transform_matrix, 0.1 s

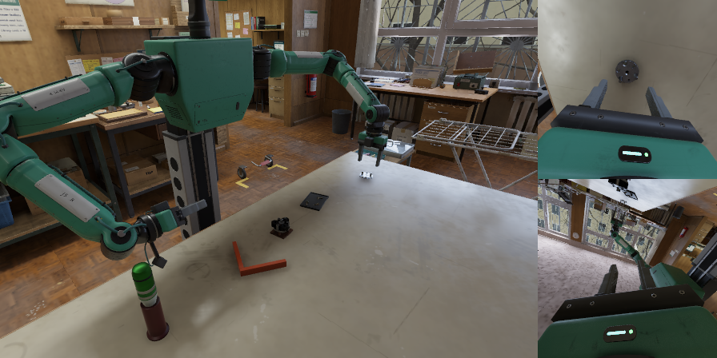R 398 -305 184, 0 100 -1, -87 -1 -50, 37. L 494 502 83, -3 -3 -100, 100 0 -3, 72. Base. Camera 1014 -663 602, -62 64 -45, 72 69 -2
right matrix: 0.499 -0.867 -0.002 0.398 -0.010 -0.008 1.000 -0.305 -0.867 -0.499 -0.013 0.184; gripper: 0.037
left matrix: -0.001 1.000 -0.029 0.494 1.000 0.000 -0.028 0.502 -0.028 -0.029 -0.999 0.083; gripper: 0.072
base: 0.000 0.000 0.000

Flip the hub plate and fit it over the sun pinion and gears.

right matrix: 0.502 -0.865 -0.001 0.398 -0.008 -0.006 1.000 -0.305 -0.865 -0.502 -0.010 0.184
left matrix: -0.002 1.000 -0.028 0.494 1.000 0.001 -0.024 0.504 -0.024 -0.028 -0.999 0.080
